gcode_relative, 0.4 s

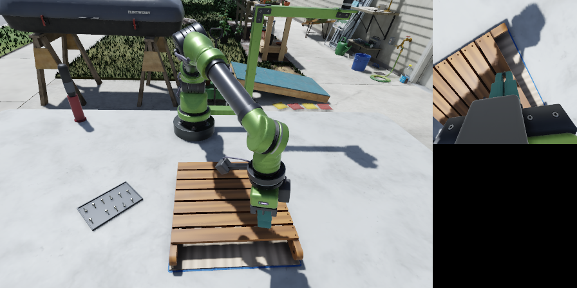R 531 159 114, 5 14 -99, 95 -31 0, 6. Camera 838 10 551, -80 8 -60, 7 100 5

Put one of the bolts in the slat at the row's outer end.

G91 G1 X1.1 Y62.4 Z-21.5 A6.4 B-2.2 C2.3 S0.5
